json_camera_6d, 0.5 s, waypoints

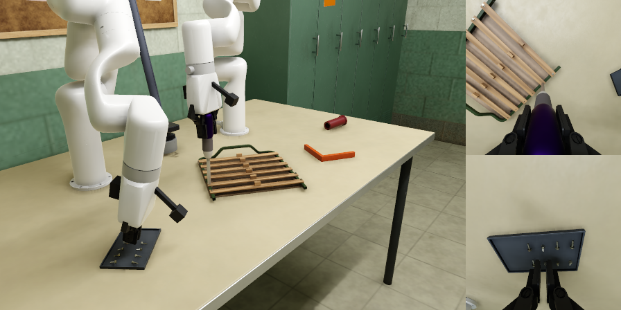R -220 167 833, -23 87 43, -17 40 -90, 8. L -73 -76 1059, 8 94 32, -54 31 -78, 36. Camera 512, -2 -93 -37
{"right": {"position": [-0.220, 0.167, 0.833], "rotation": [0.958, 0.282, -0.059, -0.174, 0.402, -0.899], "gripper": 0.008}, "left": {"position": [-0.073, -0.076, 1.059], "rotation": [0.836, 0.113, -0.537, -0.543, 0.311, -0.780], "gripper": 0.036}}

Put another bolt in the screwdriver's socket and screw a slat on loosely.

{"right": {"position": [-0.220, 0.167, 0.833], "rotation": [0.958, 0.282, -0.059, -0.174, 0.402, -0.899], "gripper": 0.009}, "left": {"position": [-0.072, -0.071, 1.062], "rotation": [0.836, 0.112, -0.537, -0.543, 0.310, -0.781], "gripper": 0.000}}
